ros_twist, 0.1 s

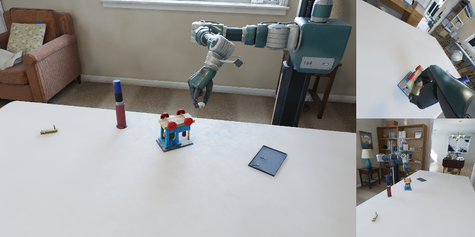R 434 -473 162, 1 0 -100, 74 -67 1, 14, tips 15 27 124, 15 67 125, 6 45 63, -10 43 56, -22 42 51. Base. Camera 1393 -425 662, -85 -12 -51, -15 99 1

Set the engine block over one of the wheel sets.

twist: {linear: {x: 0.031, y: -0.072, z: 0.003}, angular: {x: -0.02, y: 0.00, z: -0.32}}
gripper: {position: 0.000}
thumb: {thumb_x: 0.000, thumb_y: 0.000, thumb_z: 0.000}
index: {index_x: 0.000, index_y: 0.000, index_z: 0.000}
middle: {middle_x: 0.000, middle_y: 0.000, middle_z: 0.000}
ring: {ring_x: 0.000, ring_y: 0.000, ring_z: 0.000}
little: {little_x: 0.000, little_y: 0.000, little_z: 0.000}
cmd_vel: {linear: {x: 0.000, y: 0.000}, angular: {z: 0.00}}
